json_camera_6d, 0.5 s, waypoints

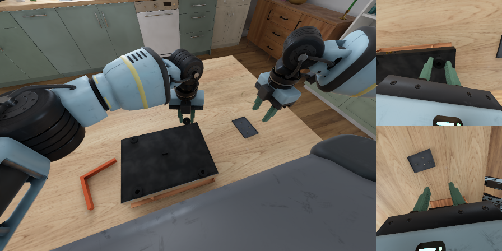R 250 -45 468, 0 60 80, 31 76 -57, 46. L -6 -25 518, 0 60 80, 100 2 -2, 30. Base. Head -18 53. Camera 550, 0 -60 -80
{"right": {"position": [0.250, -0.045, 0.468], "rotation": [0.950, -0.248, 0.187, 0.311, 0.759, -0.572], "gripper": 0.046}, "left": {"position": [-0.006, -0.025, 0.518], "rotation": [0.028, -0.799, 0.601, 1.000, 0.021, -0.018], "gripper": 0.030}, "base": [0.000, 0.000, 0.000], "head": [-0.321, 0.924]}

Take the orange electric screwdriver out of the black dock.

{"right": {"position": [0.250, -0.045, 0.468], "rotation": [0.950, -0.248, 0.187, 0.311, 0.759, -0.572], "gripper": 0.046}, "left": {"position": [-0.005, -0.001, 0.549], "rotation": [0.028, -0.799, 0.601, 1.000, 0.022, -0.018], "gripper": 0.028}, "base": [0.000, 0.000, 0.000], "head": [-0.318, 0.925]}
